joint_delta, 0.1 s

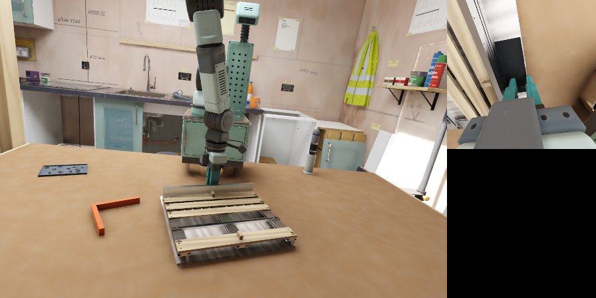R joints 11 51 17 144 45 -19 29, 263 -3 804, 0 0 -100, -95 -30 0, 21. Camera 1062 -43 1160, -96 8 -27, 5 99 11

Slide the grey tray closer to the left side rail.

R489450451508516568463500
